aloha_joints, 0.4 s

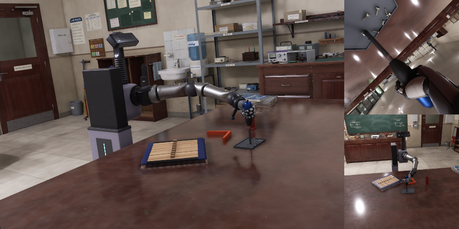R joints 106 64 -83 46 -16 -20 1, -40 -843 148, -96 -24 -16, 26 -96 -10, 0, tips 13 40 102, 18 49 103, 3 36 103, -10 40 100. Torso joints 606. Base. Camera -1496 -1586 526, 76 61 -20, 60 -79 -11
[1.847, 1.111, -1.457, 0.809, -0.282, -0.357, 0.018, 0.00, 0.013, 0.040, 0.102, 0.018, 0.049, 0.103, 0.003, 0.036, 0.103, -0.010, 0.040, 0.100, 0.606, 0.000, 0.000, 0.000]

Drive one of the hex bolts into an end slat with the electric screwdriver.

[1.858, 1.086, -1.480, 0.889, -0.277, -0.301, 0.025, 0.00, 0.011, 0.048, 0.098, 0.017, 0.044, 0.101, 0.004, 0.035, 0.102, -0.010, 0.040, 0.100, 0.606, 0.000, 0.000, 0.000]
